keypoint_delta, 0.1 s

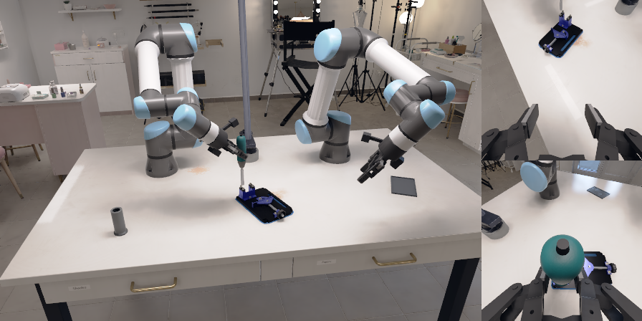R -20 571 1240, 64 67 38, 53 -1 -85, 35. L 395 577 1071, -53 82 23, 40 0 92, 70. Camera 785, -1 44 90, 100 3 0

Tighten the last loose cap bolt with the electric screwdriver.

R494499510506499492496499509 L500500500
